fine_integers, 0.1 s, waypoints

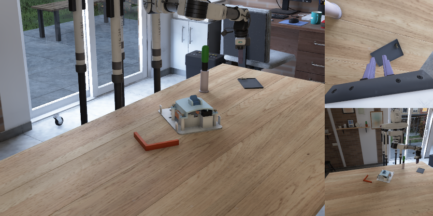R 597 219 134, 3 5 -100, -45 89 3, 20. Base. Camera 1662 -1781 779, -57 73 -37, 79 61 0
59652,21947,13363,-7095,30149,692,2043,0,0,0

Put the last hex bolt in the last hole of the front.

57755,27709,12385,-11154,29213,130,2043,-67,74,0
